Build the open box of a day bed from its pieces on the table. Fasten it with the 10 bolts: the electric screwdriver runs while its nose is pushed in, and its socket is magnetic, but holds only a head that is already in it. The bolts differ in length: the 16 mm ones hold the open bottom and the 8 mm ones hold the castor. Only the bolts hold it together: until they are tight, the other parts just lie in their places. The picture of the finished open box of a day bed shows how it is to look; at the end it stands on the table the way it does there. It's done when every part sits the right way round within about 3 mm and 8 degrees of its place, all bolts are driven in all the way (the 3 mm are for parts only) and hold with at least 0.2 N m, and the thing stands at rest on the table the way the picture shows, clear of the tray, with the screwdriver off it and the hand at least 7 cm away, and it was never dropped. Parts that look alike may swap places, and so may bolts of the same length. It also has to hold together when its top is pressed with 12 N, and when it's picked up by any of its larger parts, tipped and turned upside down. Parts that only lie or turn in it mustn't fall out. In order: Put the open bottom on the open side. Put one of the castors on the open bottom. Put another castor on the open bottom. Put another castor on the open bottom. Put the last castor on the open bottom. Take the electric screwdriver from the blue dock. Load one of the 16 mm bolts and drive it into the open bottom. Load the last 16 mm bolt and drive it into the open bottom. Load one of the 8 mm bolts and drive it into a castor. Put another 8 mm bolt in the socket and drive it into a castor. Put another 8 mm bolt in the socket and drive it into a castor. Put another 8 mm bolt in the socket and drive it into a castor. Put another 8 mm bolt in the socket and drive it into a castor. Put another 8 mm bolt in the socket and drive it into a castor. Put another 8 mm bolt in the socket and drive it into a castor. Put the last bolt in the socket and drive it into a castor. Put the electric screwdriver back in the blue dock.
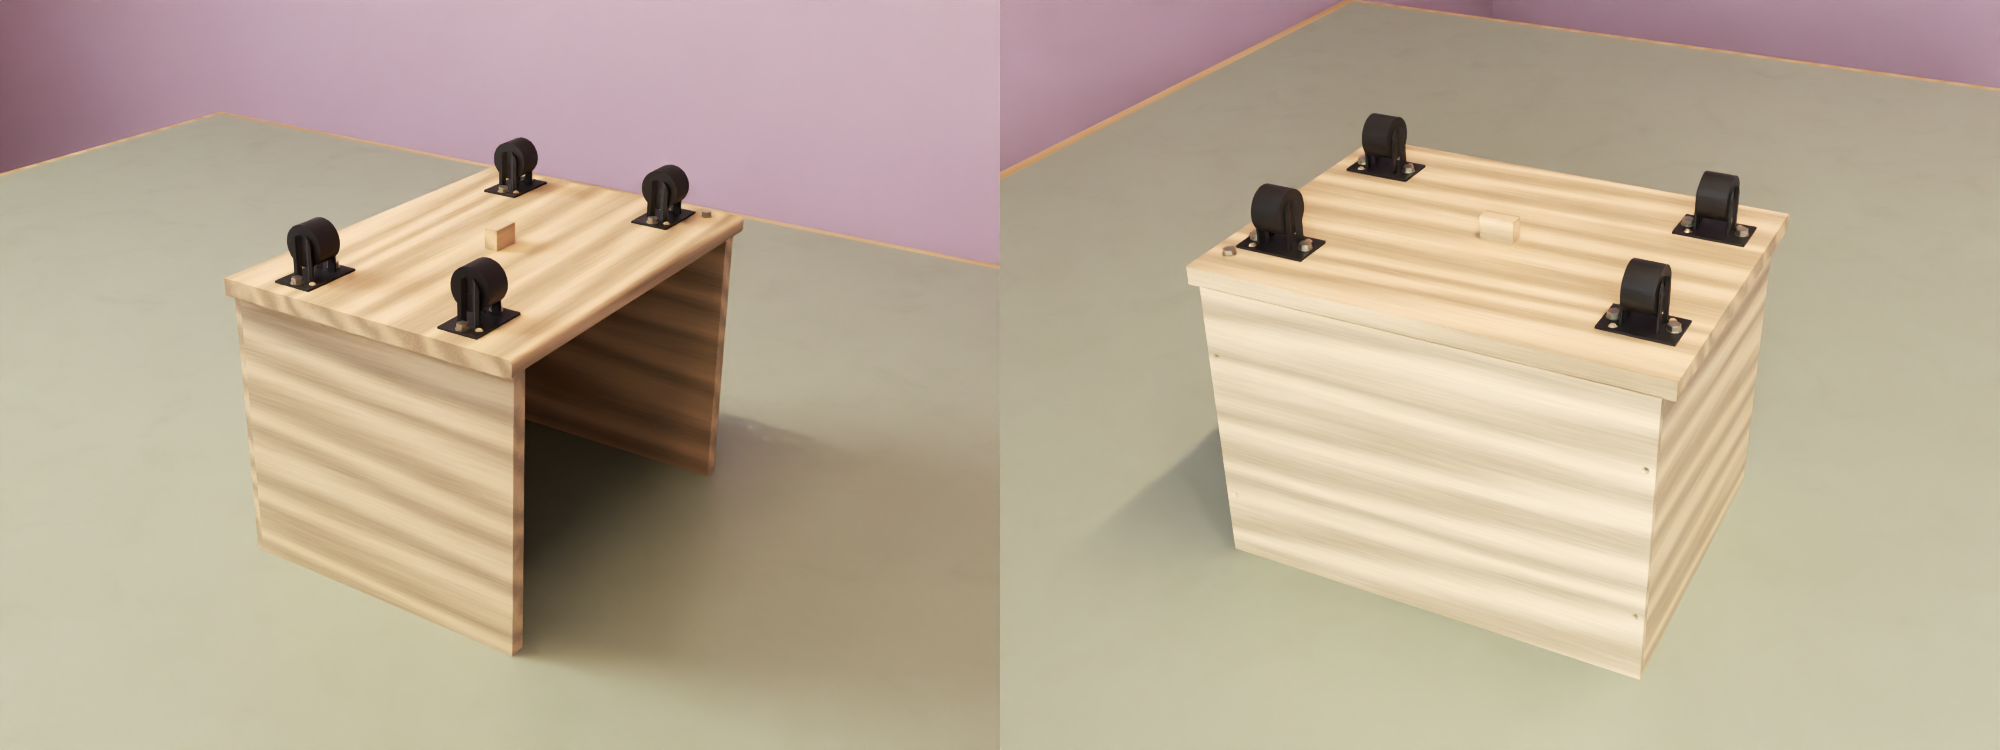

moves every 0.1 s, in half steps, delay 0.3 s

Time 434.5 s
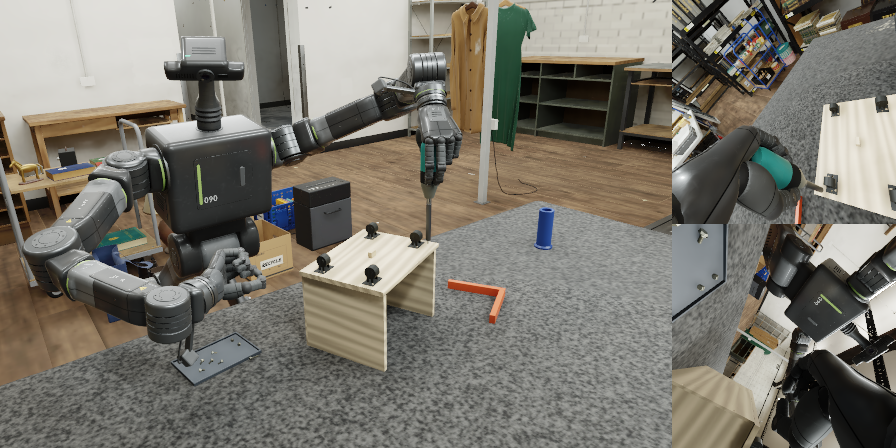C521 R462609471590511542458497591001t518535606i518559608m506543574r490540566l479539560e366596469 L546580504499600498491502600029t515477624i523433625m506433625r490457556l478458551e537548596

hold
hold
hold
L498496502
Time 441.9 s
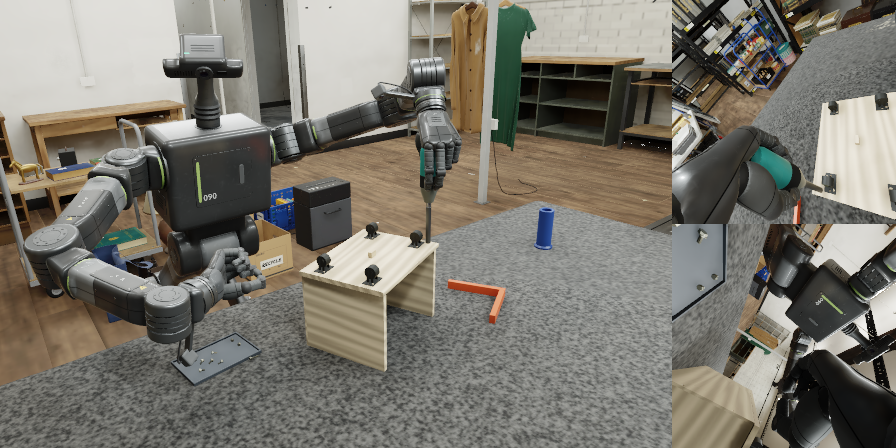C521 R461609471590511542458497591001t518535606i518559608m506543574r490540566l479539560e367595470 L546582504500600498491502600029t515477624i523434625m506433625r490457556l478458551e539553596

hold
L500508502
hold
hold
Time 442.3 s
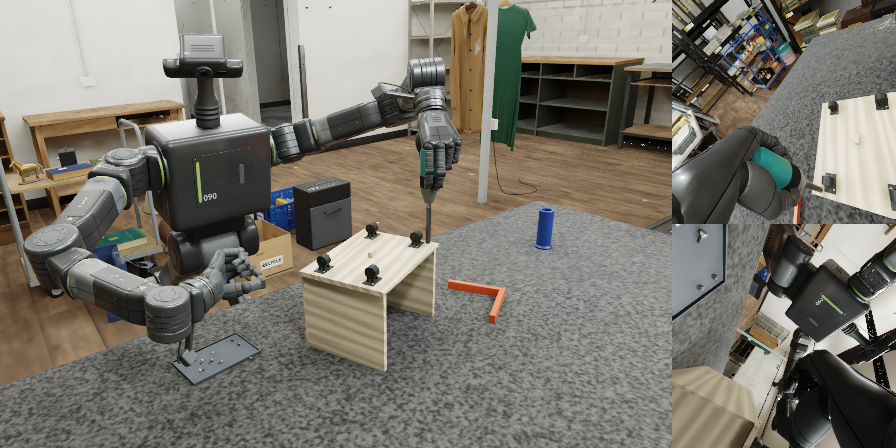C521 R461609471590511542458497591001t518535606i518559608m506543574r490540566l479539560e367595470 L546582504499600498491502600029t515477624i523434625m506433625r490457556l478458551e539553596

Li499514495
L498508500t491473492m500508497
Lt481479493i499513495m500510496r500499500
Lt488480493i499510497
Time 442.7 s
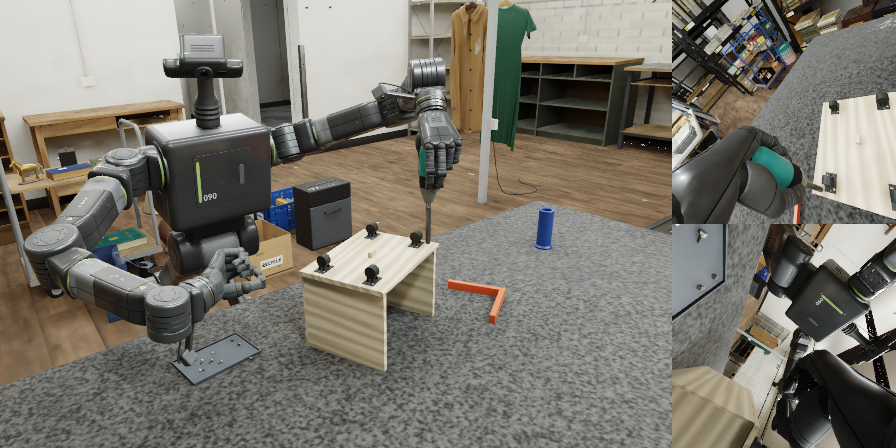C521 R461609471590511542458497591001t518535606i518559608m506543574r490540566l479539560e367595470 L546582504499600498491502600025t528474624i522435625m506435624r490458556l478458551e539553596

L503508503
Li499510497
L503508503502502498500
hold
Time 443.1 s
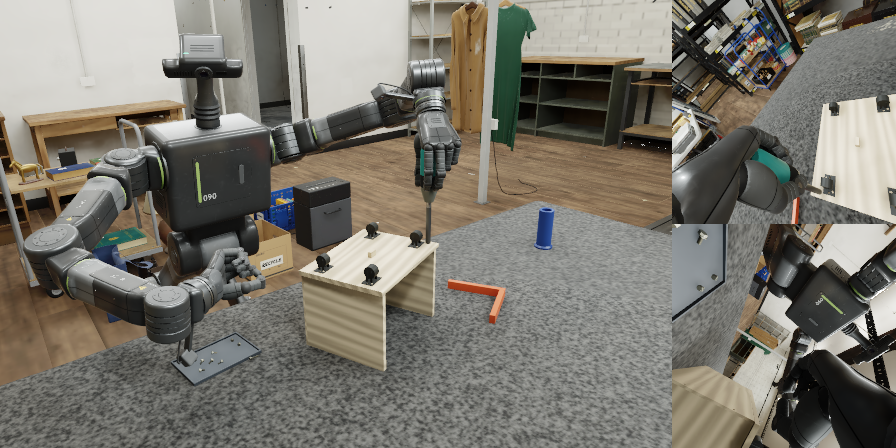C521 R461609471590511542459497591001t518535606i518559608m506543574r490540566l479539560e367595470 L545583503498600498490502600020t531470623i524437624m505435624r490457556l478458551e539553596

L503510503t495488497i499506499m500506498
Lt499498500i500501500m500501500
Lt500501500i500499500m500499500
Lt499501500i500499500m500499500
Lt498502500i500498500m500498500
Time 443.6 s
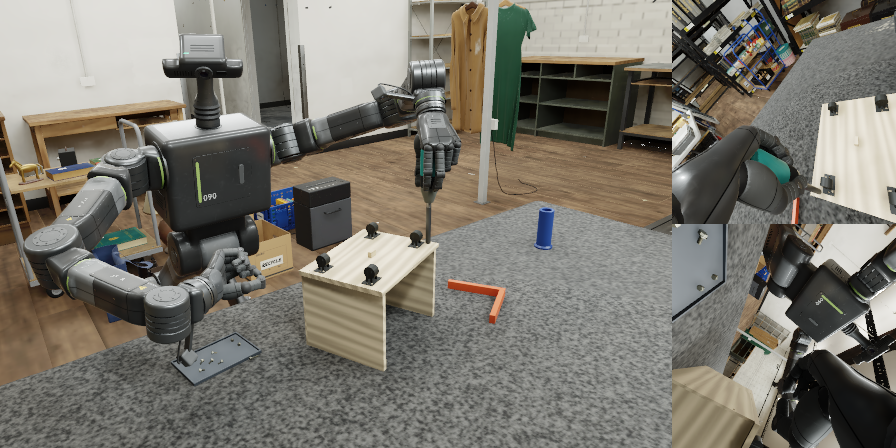C521 R461609471590511542459497591001t518535606i518559608m506543574r490540566l479539560e367595470 L546583503498600498491502600020t531470623i524436625m506434624r490457556l478458551e539553596

Lt498503500i500498500m500498500
Lt493507501i500494500m500495500r500502502l500501502
Lt488508501i500494500r500501505l500501503
Lt486507502r500503507l500501503
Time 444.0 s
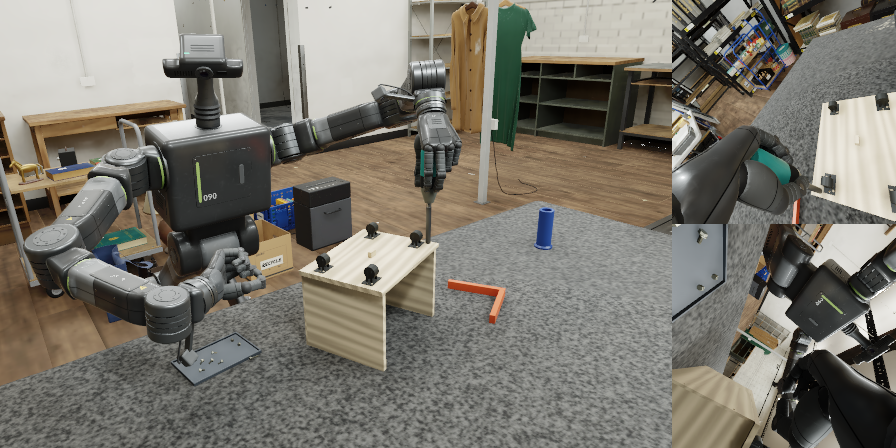C521 R461609471590511542458497591001t518535606i518559608m506543574r490540566l479539560e367595470 L546583503499600498491502600024t533472623i524434625m506433625r490457556l478458551e539553596

Lt484505501m501498501r500501510l501501505
Lt486502500
Lt489500499r500500507l500500503
Lt500498500i499503501m500504500r500500502l500501503
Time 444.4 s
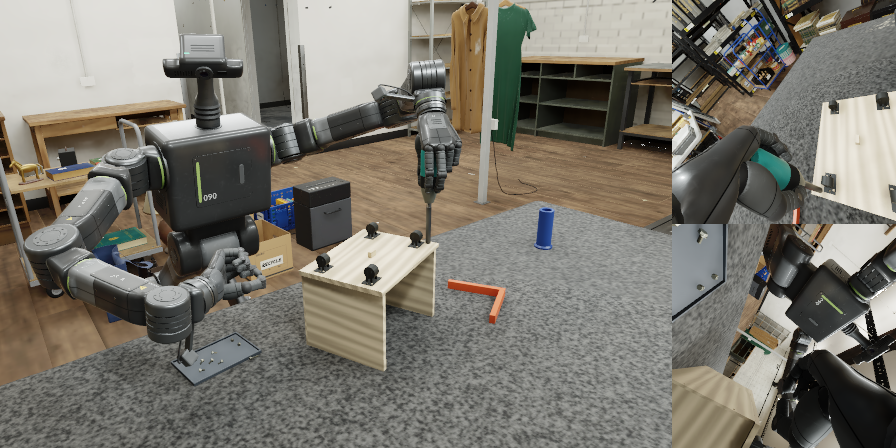C521 R461609471590511542458497591001t518535606i518559608m506543574r490540566l479539560e367595470 L546583504499600498491502600038t522481624i524428625m506428625r490459560l478460554e539553596

Lt505498501i499504501m500505500r500500499
Lt506499500i500505500m500506499
Lt504499500i500506500m500505500
Li500506500m500505500
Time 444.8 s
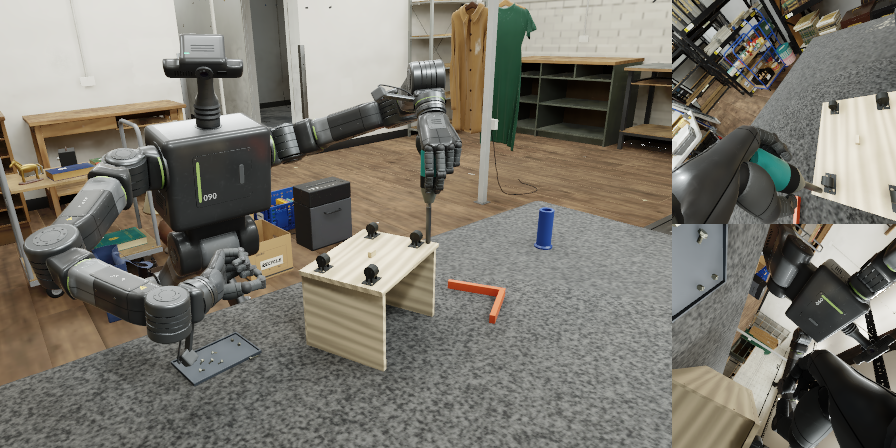C521 R461609471590511542458497591001t518535606i518559608m506543574r490540566l479539560e367595470 L546583503500600498491502600040t508482624i524428625m507427625r490460568l478460558e539553596

Li500506500m500505500
Lt501495499i500502499m500501499
Lt502484497i499506497m499506497r500500497l501499498
Lt502475494i498511496m499510495
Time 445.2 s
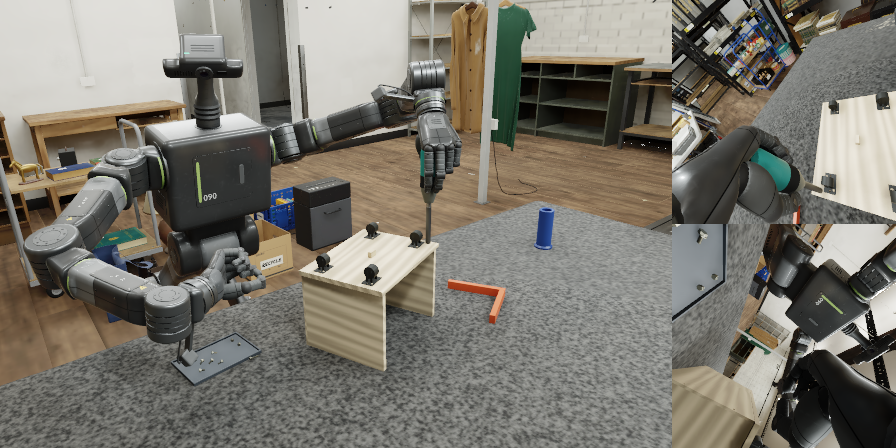C521 R461609471590511542458497591001t518535606i518559608m506543574r490540566l479539560e367595470 L546583503500600498491502600033t514482624i524434626m507434626r490460567l478461560e539553596

Lt503472493i498513496m499512495r500500497l501500497
Lt503472492i498514496m500513495r500500497l501500497
hold
L500506502r500500497l500500498
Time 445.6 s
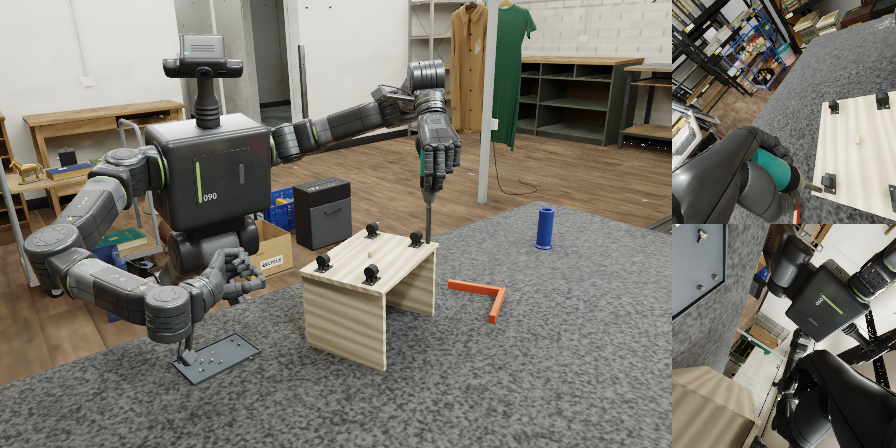C521 R461609471590511542458497591001t518535606i518559608m506543574r490540566l479539560e367595470 L546583504500600498491502600030t514480624i524436625m506435625r490460565l479460558e539553596

L500498502r500500497l500500498
L503492503l500500498
L503488503r500499497l500499498
L503486503t502473492l500499498
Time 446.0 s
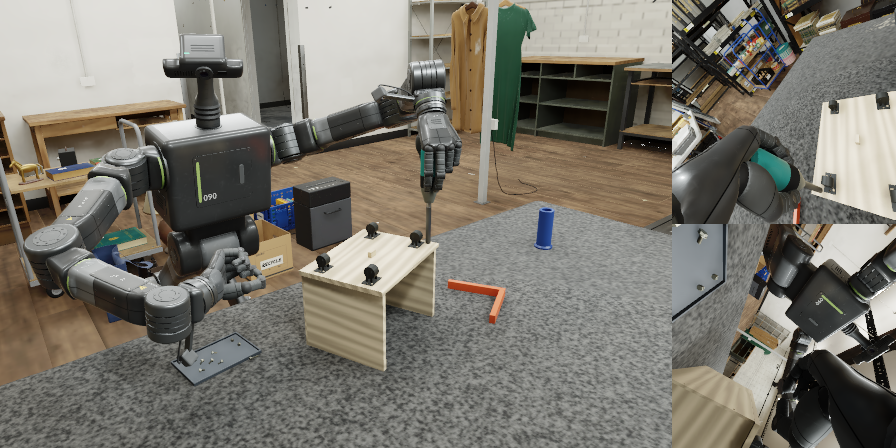C521 R461609471590511542459497591001t518535606i518559608m506543574r490540566l479539560e367595470 L546583504500600498491502600029t515480624i524436625m507435625r490460562l479461555e539553596

Lr500499497
Ll500499498
L499488504r500499498
Ll500499499
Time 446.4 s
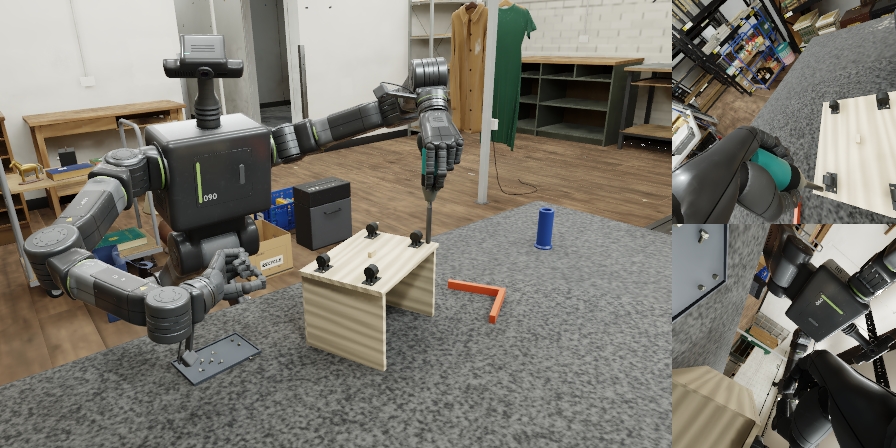C521 R462609471590511542458496591001t518535606i518559608m506543574r490540566l479539560e367595470 L547582504499600499492501600029t515479624i524436626m507435625r490460559l478460553e539553595

Lr500499499
Lr500499499
Lr500499499
Lr500499499
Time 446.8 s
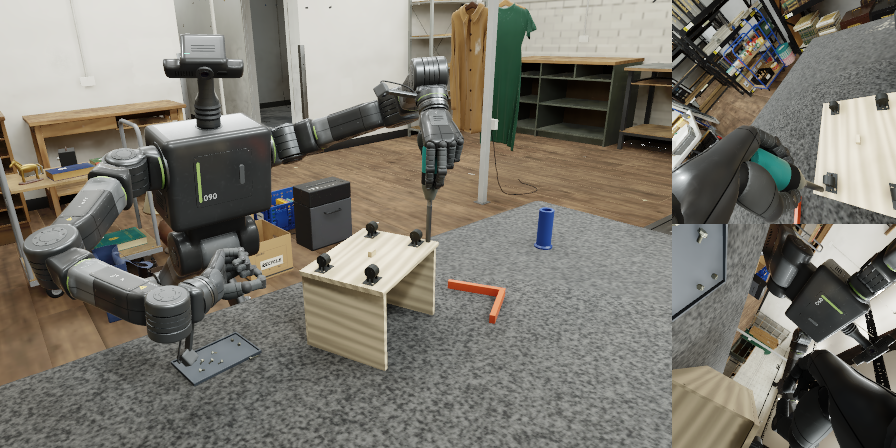C521 R461608471590511542459497591001t518535606i518559608m506543574r490540566l479539560e366595470 L547581504499600498492502600029t515479624i524436626m507435625r490459557l478459551e539553596

Lr500499499
Lr500499499
Lt501473492
hold
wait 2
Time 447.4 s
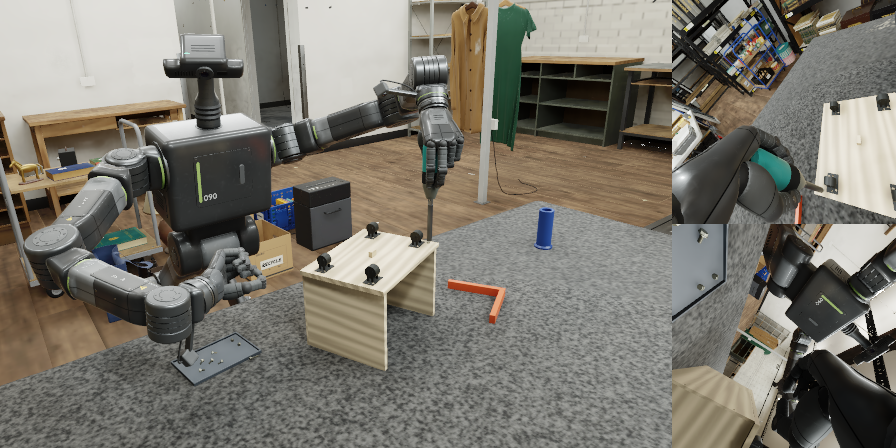C521 R462609471590511542458497591001t518535606i518559608m506543574r490540566l479539560e366595470 L547581504499600498492502600029t515479624i524436626m507435625r490457556l478458551e539552596

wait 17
L500490502
L503482503
L505470503
L503462503
L500458502
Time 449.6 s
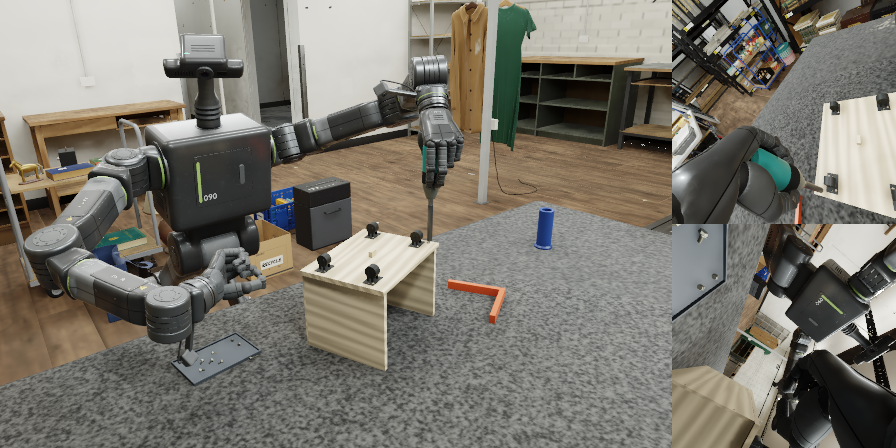C521 R462609471590511542458497591001t518535606i518559608m506543574r490540566l479539560e366595470 L547581504499600498492502600029t514479624i524436626m507435625r490457556l478458551e539552595

L498458502
L498470502
L498484502
hold
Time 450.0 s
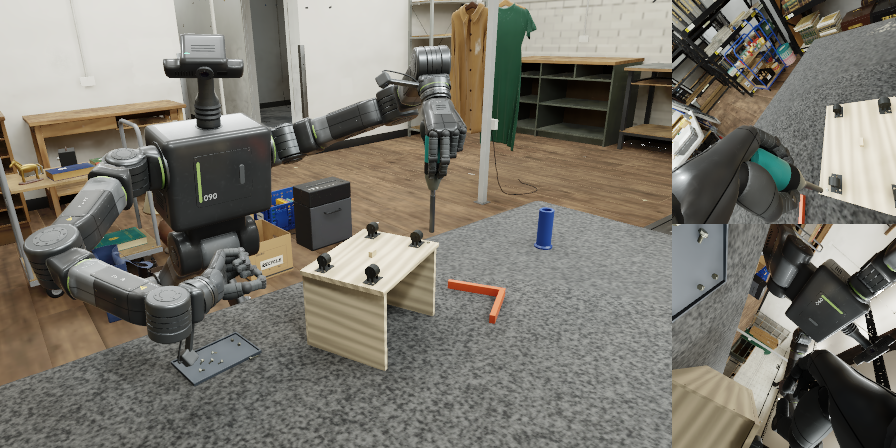C521 R462609471590511542458497591001t518535606i518559608m506543574r490540566l479539560e366595470 L548575504499600498492502600029t514479624i524436626m507435625r490457556l478458551e537550594

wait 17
Li497514495
hold
hold
hold
hold
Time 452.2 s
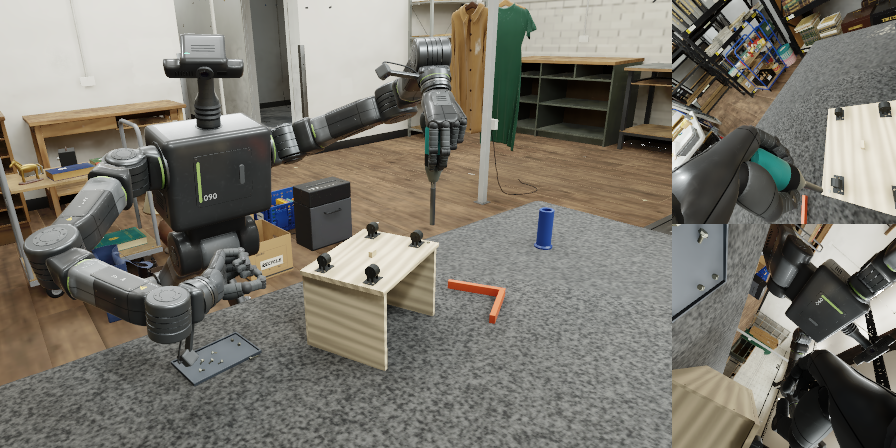C521 R462609471590511542458497591001t518535606i518559608m506543574r490540566l479539560e366595470 L548572504499600498492502600029t514479624i524436625m507435625r490457556l478458551e537549593

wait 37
Lt501473492
hold
hold
hold
hold
hold
hold
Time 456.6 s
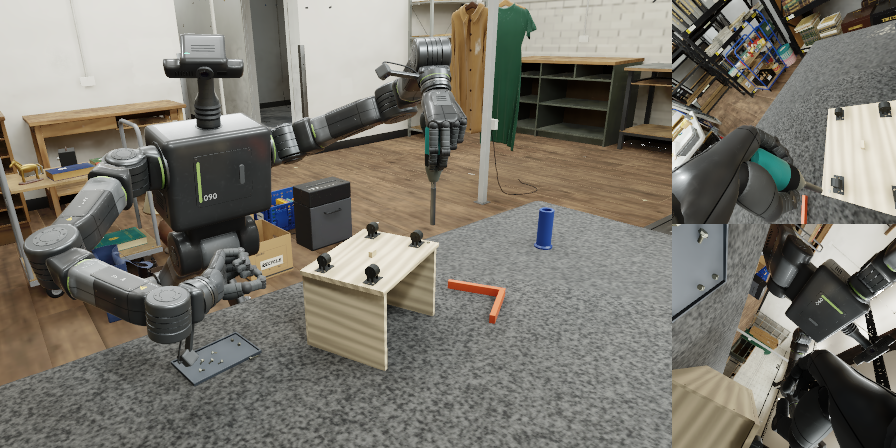C521 R462609471590511542458497591001t518535606i518559608m506543574r490540566l479539560e366595470 L548572504499600498492502600029t514479624i523436625m507435625r490457556l478458551e537549593

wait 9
R498498500498500498500t500502500i500498500
R494502499491498496500t500502499i500498499l500500499
R487506499480496492500t500504498i501496498m500500497r500500497l500500497
R478514495464494486500t500505497i501495497l501500497
R471520490450490479500i501495498m500500497r500500497
R466524487439486475500t500503499m500500497r500500497l501501498
R466524485434482472500m500500497l500500498
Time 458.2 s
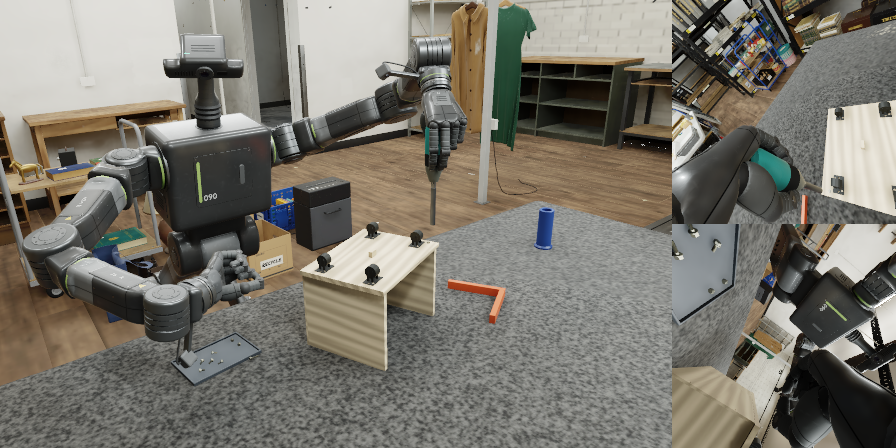C521 R460610470590511542457506590000t518538605i519556607m506543572r490540564l478539558e366595469 L548572504499600498492502600029t514479624i523436625m507435625r490457556l478458551e537549593

R468524485432478472500t500503500i500498500m500500497r500500497l500500498
R468524485434476472500i500497499m500500497r500500497l500500498
R470522484434472472500m500500497l500501498
R470522484437468473500t501504499i501496499m500500497r499501498l500501498e476480501
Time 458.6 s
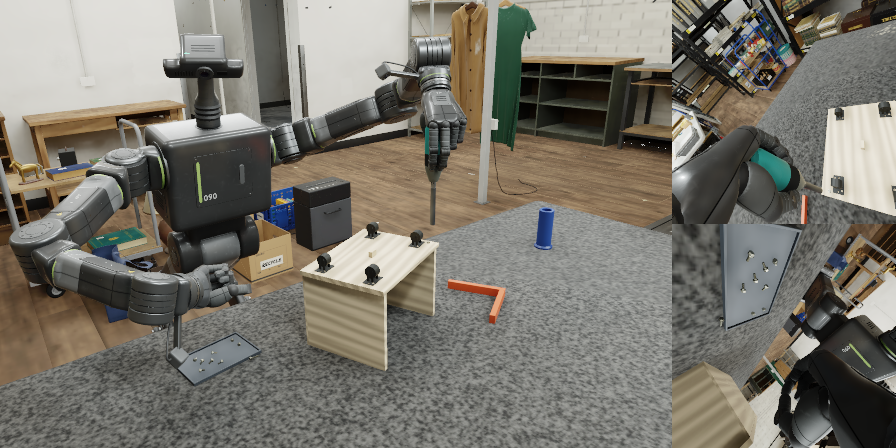C521 R454615469588513546454547575000t518541604i519553606m506543569r491540561l479540555e361592469 L548572504499600498492502600029t514479624i523436625m507435625r490457556l478458551e537549593

R470522486437464473500r499501498l500501498
R471522488437462475500i501496498m500501498
R473520488437460477500t501505498i501495498r500501499l500501499
R472520486440458479500i500495498m500501499r500502499l500501499
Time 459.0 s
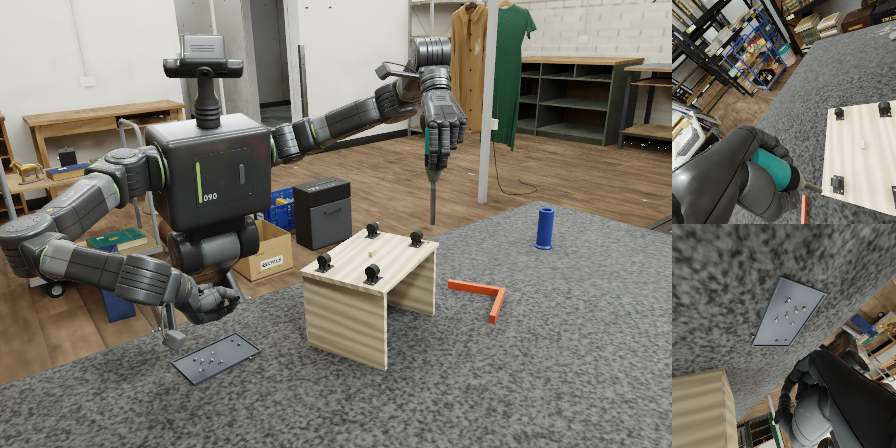C521 R447620467581519556455581538000t518541605i519553607m506543565r490541558l479541553e356589470 L548572504499600498492502600029t514479624i523436625m507435625r490457556l478458551e537549593

R472520486440456481500m500501499
R473520490441454483500
R473518490441452485500i501495497
R473516490441450485500
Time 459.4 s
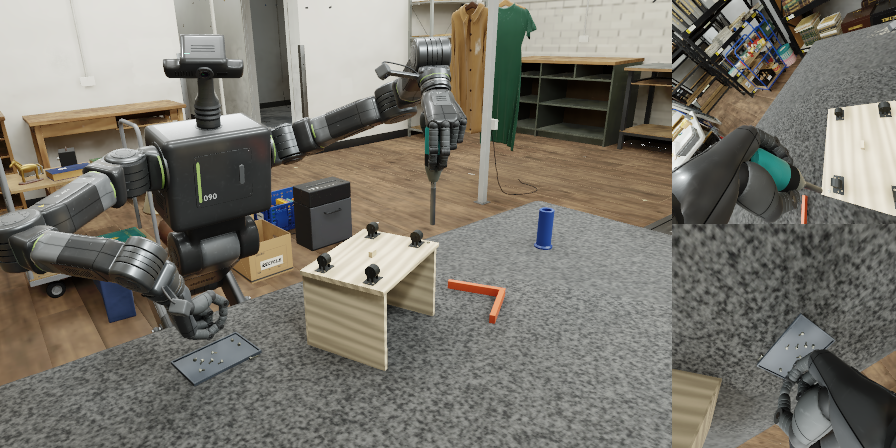C521 R441626464568532566465593490000t518541606i519552607m506544563r490542556l478542551e351587471 L548572504499600498492502600029t514479624i523436625m507435625r490457556l478458551e537549593

R473516490442448487500
R476516493442448490500
R478516493443448492500e474490510
R476516493443448494500
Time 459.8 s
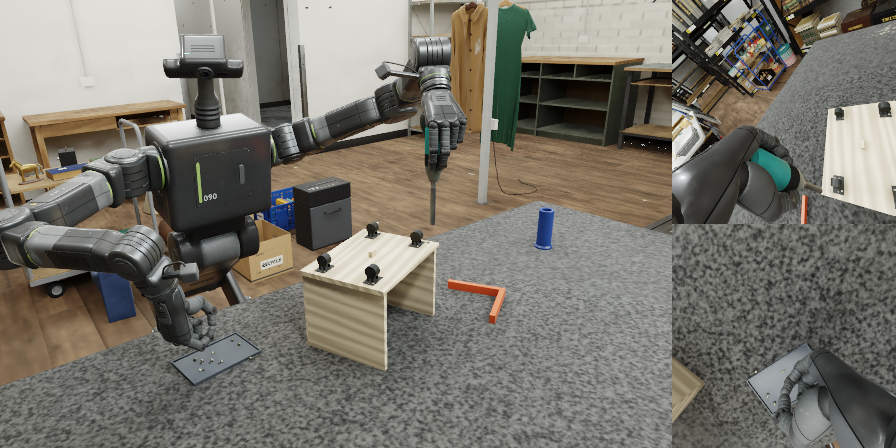C521 R435631462550552569485583447000t518541606i519552608m506545563r490543556l478542551e345586472 L548572504499600498492502600029t514479624i523436625m507435625r490457556l478458551e537549593

R474516496444448498500
R473520498445448500500
R475520497445448502500
R476518495445448502500
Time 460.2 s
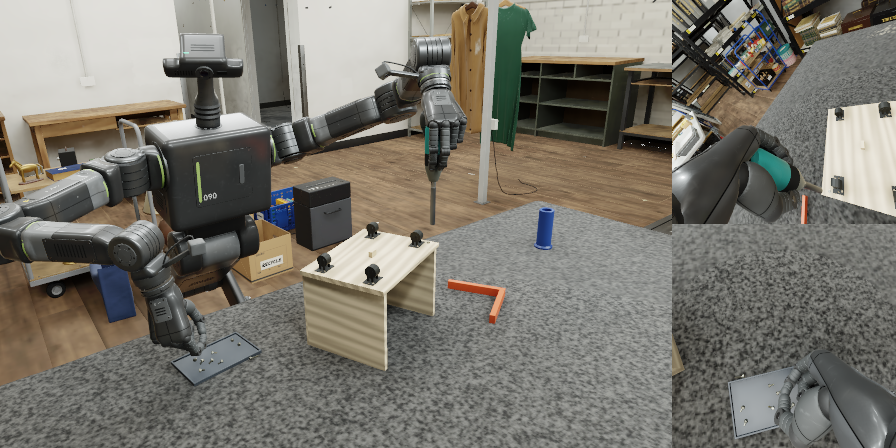C521 R429636459531575559513558419000t518541606i519552608m506545563r490543556l478542551e339585474 L548572504499600498492502600029t514479624i523436625m507435625r490457556l478458551e537549593

R477518497446448506500
R475522499446450508500
R478524501452456507500
R482524500460464505500
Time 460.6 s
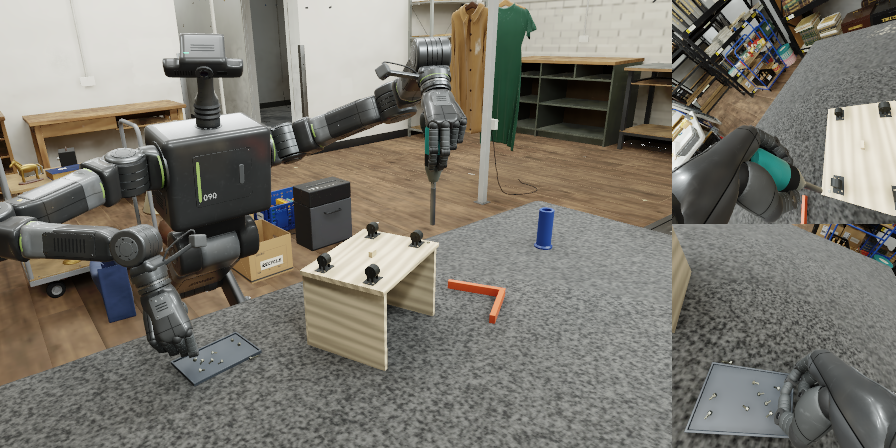C521 R424641457513593535543527414000t518541606i519552608m506545563r490543556l478542551e333585477 L548572504499600498492502600029t514479624i523436625m507435625r490457556l478458551e537549593

R490526502476478503500
R496526501488488501500
R500524502
R500520500
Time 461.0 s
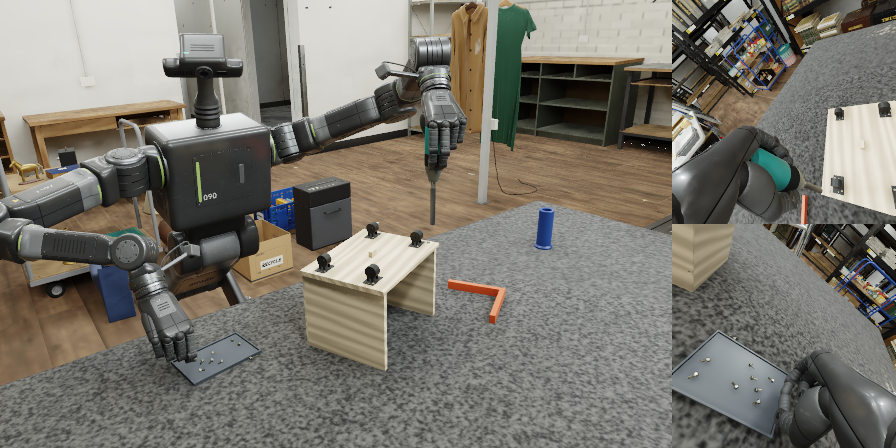C521 R419646455502600508565505424000t518541606i519552608m506545563r490543556l478542551e327586481 L548572504499600498492502600029t514479624i523436625m507435625r490457556l478458551e537549593

R500514502
R498508500
hold
R498500502
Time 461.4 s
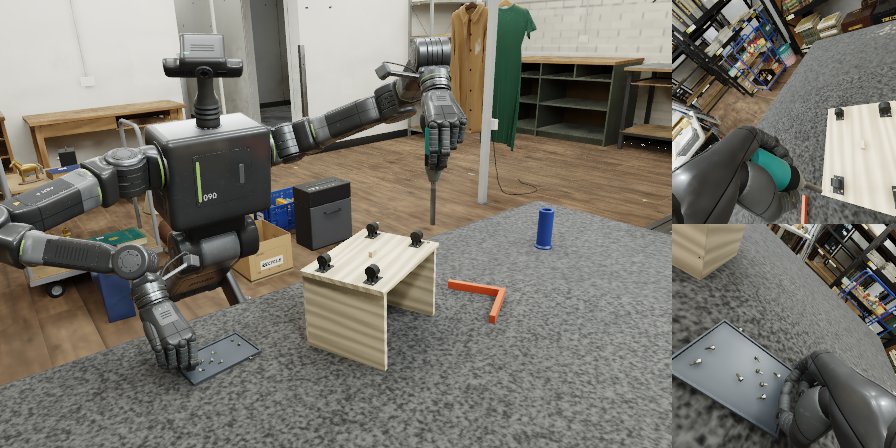C521 R419651454501600505567503426000t518541606i519552608m506545563r490543556l478542551e327588481 L548572504499600498492502600029t514479624i523436625m507435625r490457556l478458551e537549593

hold
R500498502
hold
hold
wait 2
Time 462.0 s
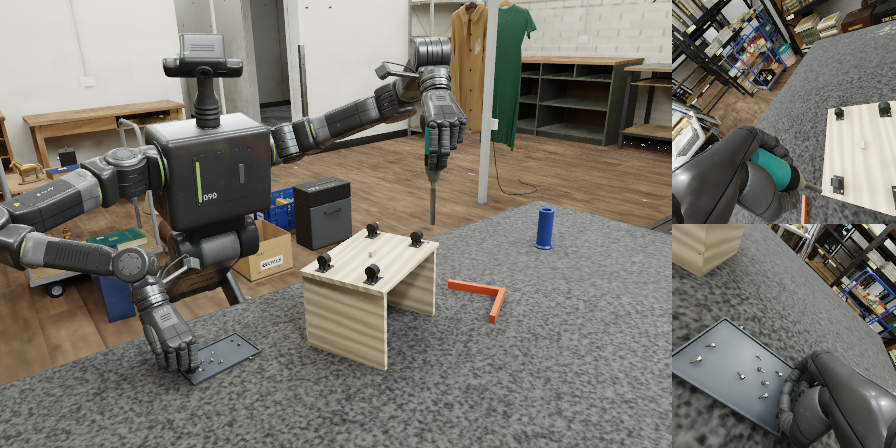C521 R419652454502600505567503426000t518541606i519552608m506545563r490543556l478542551e327588481 L548572504499600498492502600029t514479624i523436625m507435625r490457556l478458551e537549593

hold
Li499514496
hold
R498500502
R498502502 Lt502473492i497513495
hold
R500502502
hold
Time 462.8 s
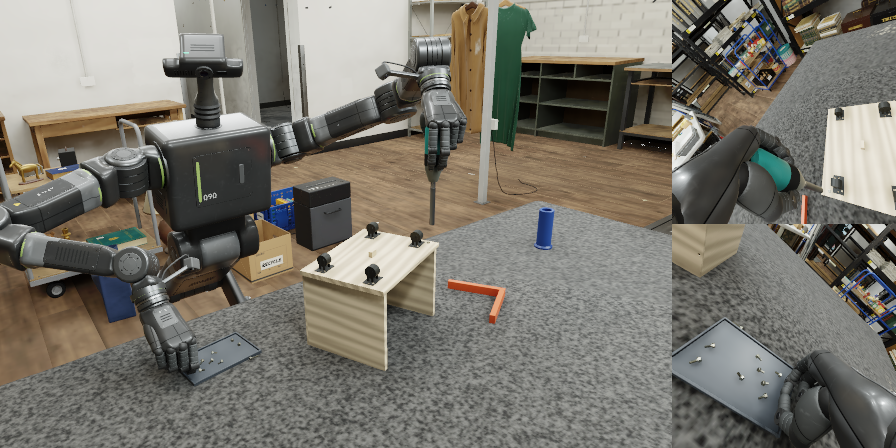C521 R419652454502600505567503426000t518541606i519552608m506545563r490543556l478542551e327588481 L548572504499600498492502600029t514479624i525436626m507435625r490457556l478458551e537549593

Rt501506497
R498500502
hold
hold
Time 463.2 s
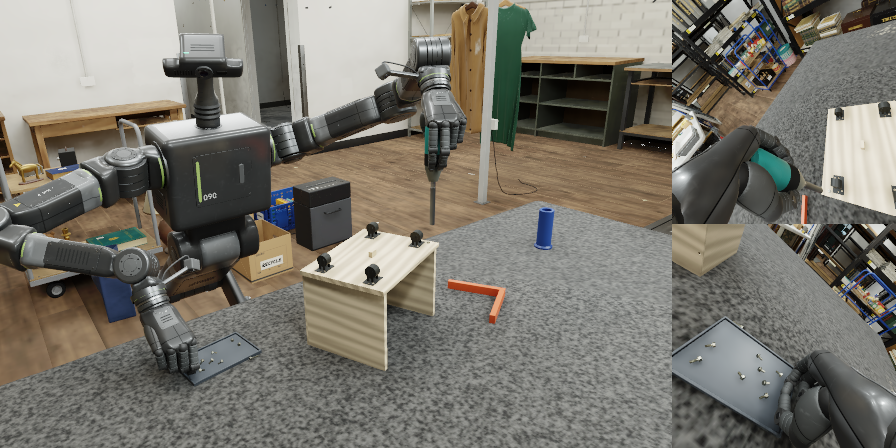C521 R419652454502600505567502426000t518541605i519552607m506545563r490543556l478542551e327588481 L548572504499600498492502600029t514479624i524436625m507435625r490457556l478458551e537549593

hold
R496500501
R494500499
R487500495
R480500492
R473500490
R466502485498502502500
R461504480
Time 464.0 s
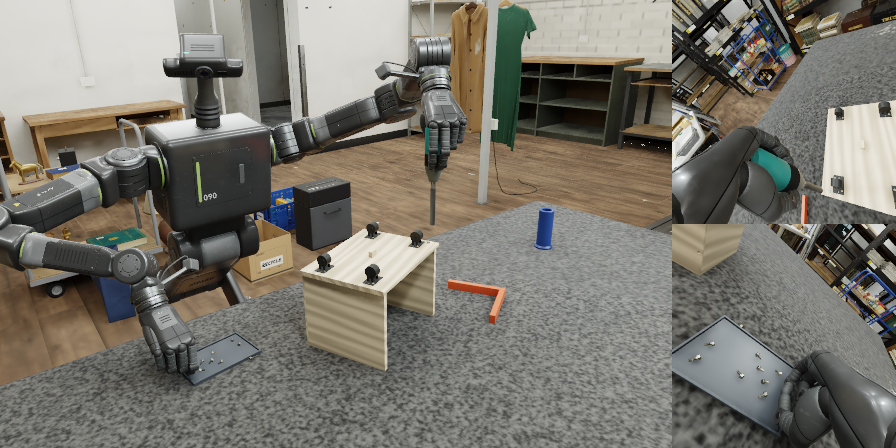C521 R419652454502600505567502426000t518542605i519552607m506545563r490543556l478542551e326588481 L548572504499600498492502600029t514479624i524436625m507435625r490457556l478458551e537549593

R458504479
R456502477 Lt503473493
R458502479
R465502481
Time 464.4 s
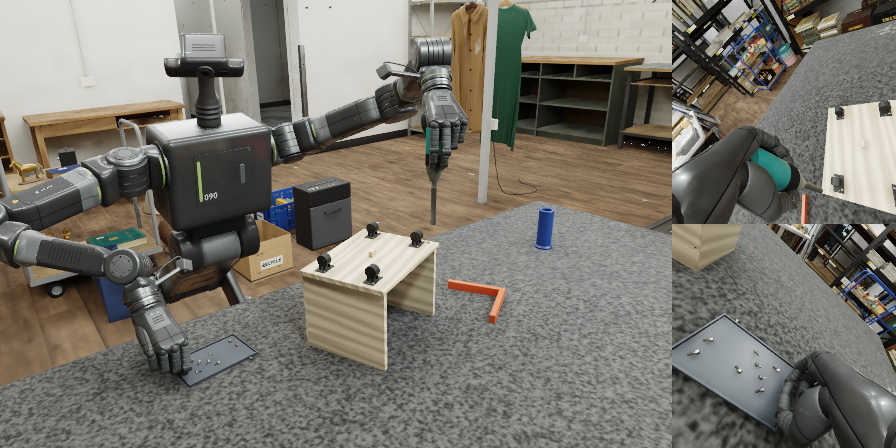C521 R416652453502600505568502426000t519542605i519552607m506545563r490543556l478542551e324587483 L549572505499600498491502600029t514479624i524436625m507435625r490457556l478458551e537549593

R472502486 Lt502472492
R479502488
hold
hold
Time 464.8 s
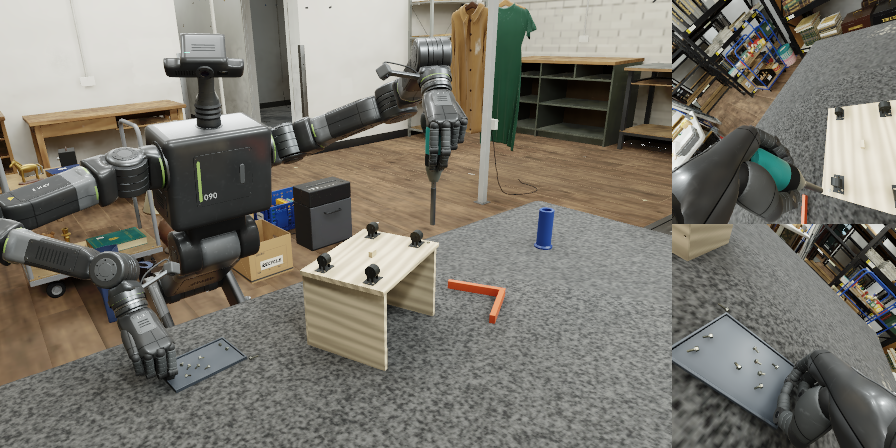C521 R410652450502600505567502426000t519542605i519552607m506545563r490543556l478542551e320586486 L548572504499600498492502600029t514480624i524436625m507435625r490457556l478458551e537549593

hold
hold
Re494524508
R491496496t500509495i502491496m500500501r500500501l500499501
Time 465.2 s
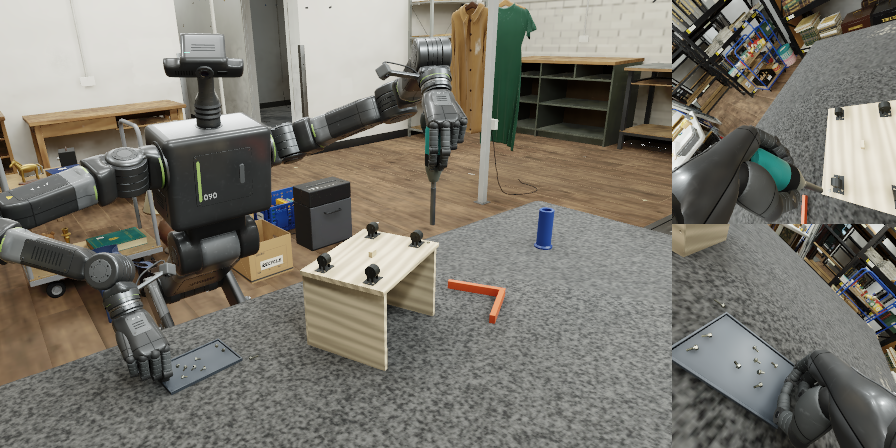C521 R408652449501600505567503426000t519542605i519552607m506545563r490543556l478542551e319585487 L548572504499600498492502600029t514480624i524436625m507435625r490457556l478458551e537549593

R496482501t501517489i503485490m500500502
R510466506t503522484i505481485m500500501
R536458514t503522483i505480484l501500500
R561468523t503521484i505481485
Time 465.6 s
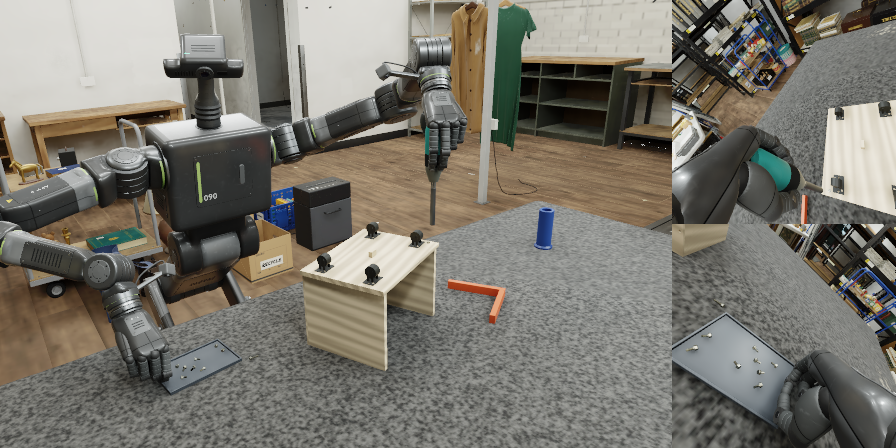C521 R408652449501600505567503426000t519542606i519552607m506545563r490543556l478542551e318588487 L548572504499600498492502600029t514480624i524436625m507435625r490457556l478458551e537549593

R579482525500502500500t502513491i503488492m500499503r500499502l501500501
R590494527t499501498i500499499m500497506r500498506l501498506
R594500526500502500500t499495500i499506501m500499506r500499505l500499504
R594500526l500499503
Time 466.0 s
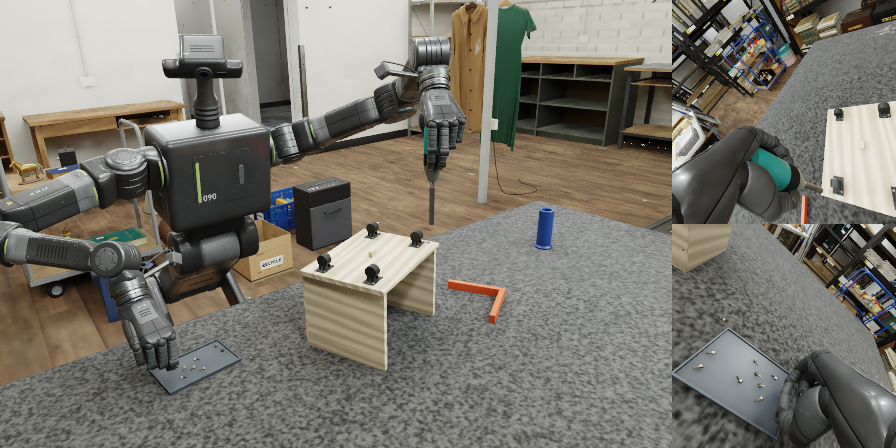C521 R414646451501600505567503426000t519542606i519552607m506545564r490543557l478541552e322589485 L548572504500600498492502600029t514480624i524436625m507435625r490457556l478458551e537549593

R590498527498502500500t500495501i499505501m500500502r500500502l500500502
R584498526t500496501i500503500m500500502r500500502
R569500523500504498500i500502500m500500502r500500502l500500502
R551502515m500500502r500500502
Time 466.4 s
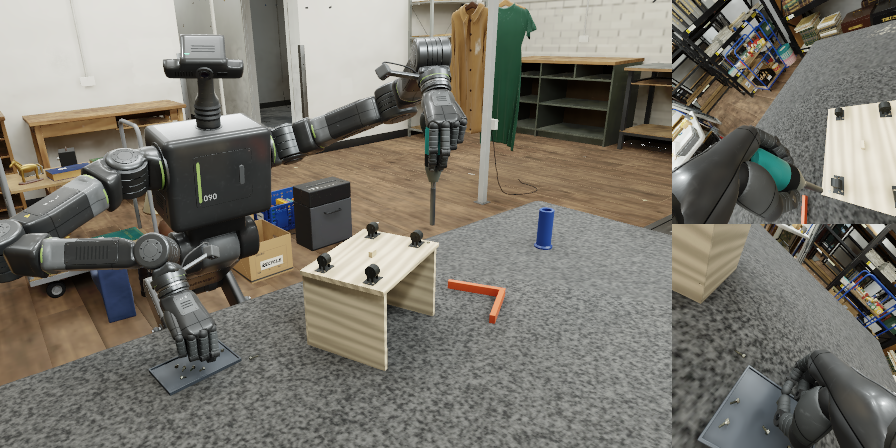C521 R431646456501600505566503425000t518539606i519556608m506543570r490541562l479540556e338596477 L548572504499600498492502600029t514480624i524436625m507435625r490457556l478458551e537549593

R533504511m500500502l500500501
R518504506m500500502r500499501
Rr500499501
R500500502m500501501
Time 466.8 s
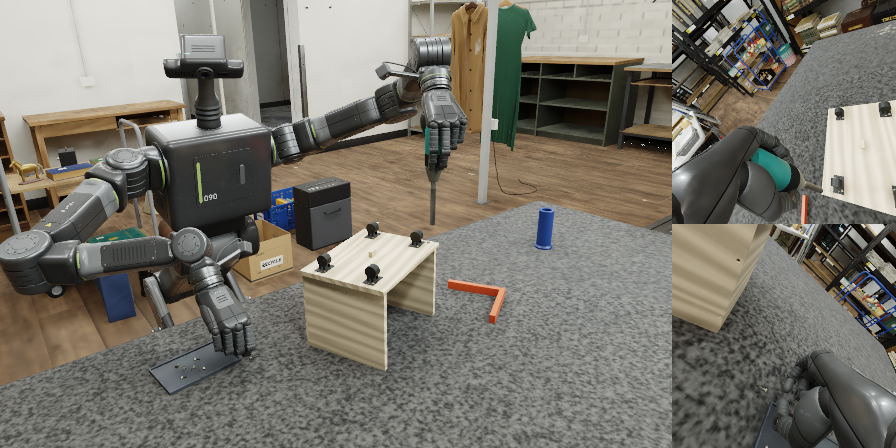C521 R445646460502600505564503423001t518535607i518559608m506543572r490541565l478540559e352600473 L548572504499600498492502600029t514480624i524436625m507435625r490457556l478458551e537549593

hold
hold
R498498502
hold
hold
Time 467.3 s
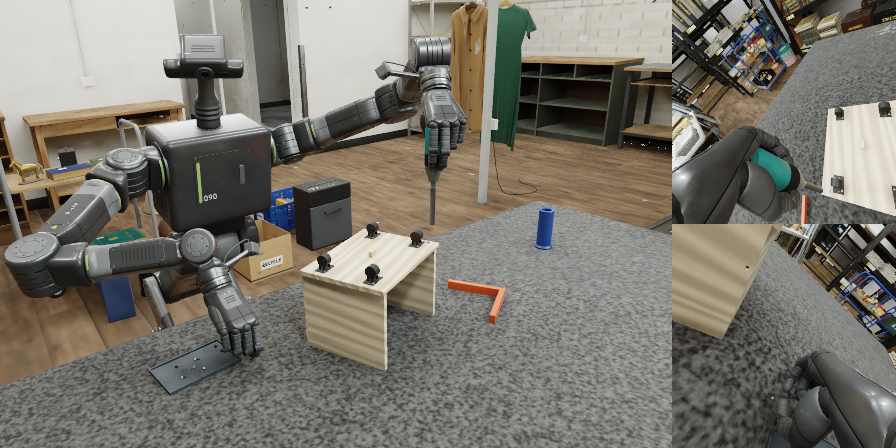C521 R448647461502600505564502423002t518535607i518559608m507544574r490540566l478540559e354601472 L548572504499600498492502600029t514480624i524436625m507435625r490457556l478458551e537549593

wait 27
Lm499512495
hold
hold
Lt503472492
hold
hold
hold
hold
hold
Lt502472492
hold
hold
hold
hold
hold
hold
hold
hold
hold
hold
hold
hold
hold
hold
hold
hold
hold
hold
hold
hold
hold
hold
hold
hold
hold
hold
R500498502
R503506505
R508512508
R509518510
R508520508
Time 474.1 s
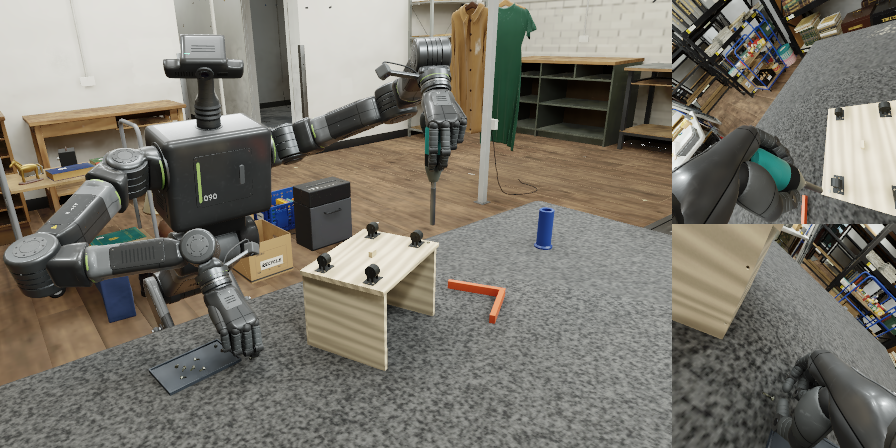C521 R448647461502600505564502423002t518535607i518559608m507544574r490540566l478540559e354601472 L548572504499600498492502600029t514479624i524436625m506435625r490457556l478458551e537549593

R504520507
R501518504
hold
hold
